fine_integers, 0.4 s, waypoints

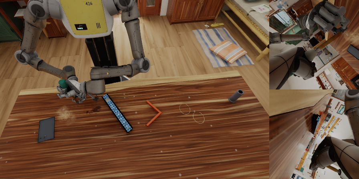R 484 -134 90, 95 -22 -22, 23 97 2, 0, tips 19 45 122, 20 56 123, 7 48 72, -11 45 64. L 521 -188 237, 52 -85 -5, 86 51 6, 0, tips 22 -64 116, 22 -41 73, 6 -40 73, -10 -37 66. Base. Camera 954 203 869, -56 4 -83, 11 99 -2
48377,-13374,8983,2260,17819,-1513,0,1878,4528,12224,1957,5634,12333,740,4782,7207,-1097,4527,6356,52051,-18821,23696,8642,14315,-7397,0,2243,-6384,11554,2153,-4065,7274,590,-3964,7255,-1032,-3686,6590,0,0,0

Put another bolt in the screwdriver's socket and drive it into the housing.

48343,-13269,9621,2261,17817,-1513,0,1879,4932,12026,1957,5353,12226,734,4741,7212,-1095,4529,6348,52057,-18839,23721,8672,14369,-7383,0,2353,-7106,11089,2252,-4666,6175,580,-4957,6441,-1092,-4490,5891,9,-8,1
